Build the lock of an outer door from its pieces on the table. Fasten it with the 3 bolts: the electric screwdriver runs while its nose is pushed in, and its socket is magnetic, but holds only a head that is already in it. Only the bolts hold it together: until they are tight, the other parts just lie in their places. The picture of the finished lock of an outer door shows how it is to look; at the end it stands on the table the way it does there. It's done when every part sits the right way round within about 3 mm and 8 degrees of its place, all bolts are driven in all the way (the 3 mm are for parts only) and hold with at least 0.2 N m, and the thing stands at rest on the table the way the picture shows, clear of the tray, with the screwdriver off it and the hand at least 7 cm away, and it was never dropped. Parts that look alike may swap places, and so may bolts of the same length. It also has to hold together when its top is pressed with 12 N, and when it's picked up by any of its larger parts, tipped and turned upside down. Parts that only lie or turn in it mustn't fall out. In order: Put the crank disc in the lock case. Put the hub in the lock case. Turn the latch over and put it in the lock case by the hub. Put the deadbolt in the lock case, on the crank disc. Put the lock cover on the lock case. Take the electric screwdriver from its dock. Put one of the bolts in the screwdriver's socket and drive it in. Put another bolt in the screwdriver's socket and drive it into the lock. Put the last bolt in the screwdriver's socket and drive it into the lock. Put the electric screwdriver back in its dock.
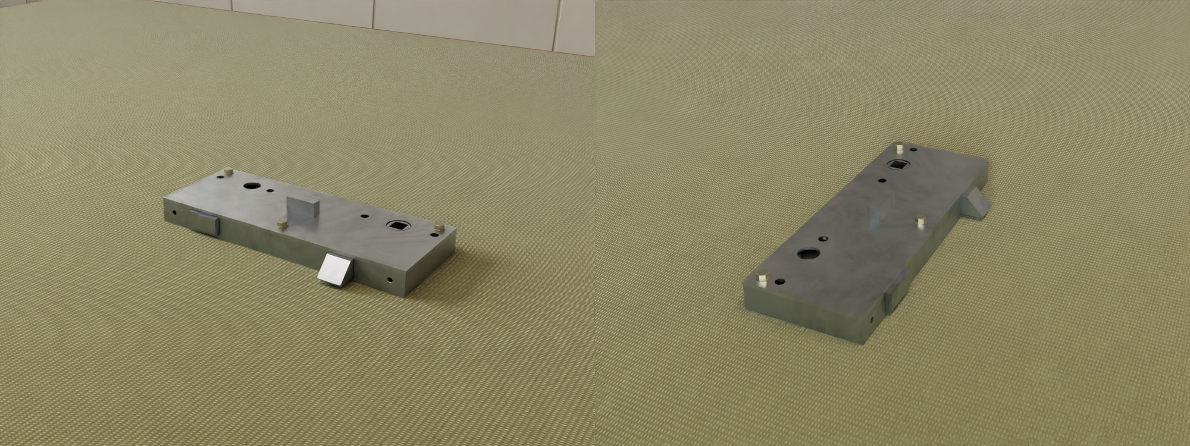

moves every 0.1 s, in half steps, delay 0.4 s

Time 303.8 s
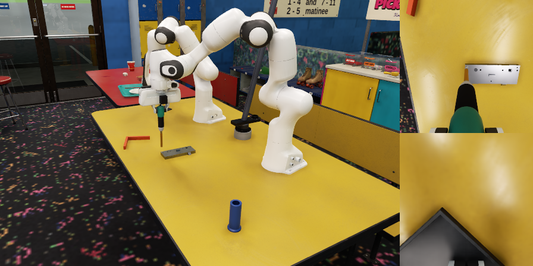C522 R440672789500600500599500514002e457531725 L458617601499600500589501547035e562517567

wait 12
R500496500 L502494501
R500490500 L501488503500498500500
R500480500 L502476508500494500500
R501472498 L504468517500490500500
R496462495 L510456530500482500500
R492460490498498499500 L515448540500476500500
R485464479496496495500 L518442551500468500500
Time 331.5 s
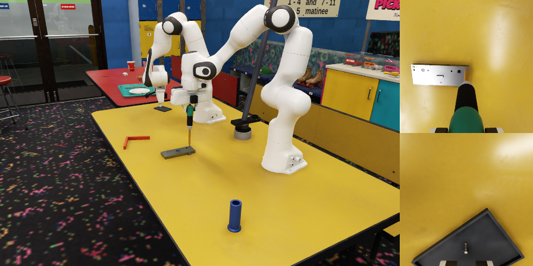C522 R434666785500600500478500598017e468521737 L493621619499600500587501549035e591510590

L500500500
L500504500
L500506500
L500504500
L500502500
L500500500501500503500
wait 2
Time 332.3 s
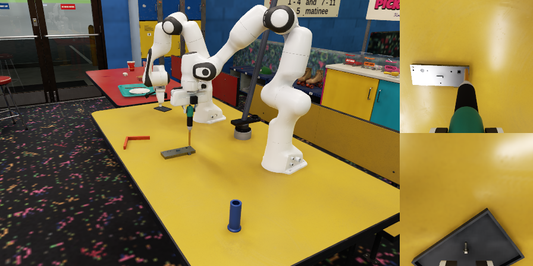C522 R434666785500600500478500598017e468521737 L493622619499600500587501549035e591510590

hold
hold
L500500500
L500502500
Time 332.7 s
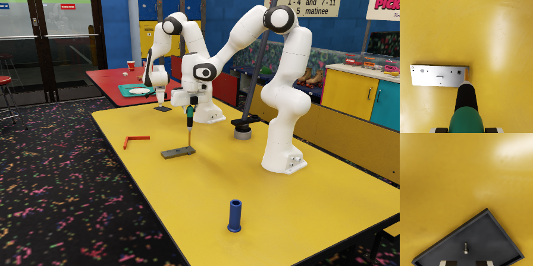C522 R434666785500600500478500598017e468521737 L493622619498600500587502549035e591510590

L500504500
L500504500
L500504500
hold
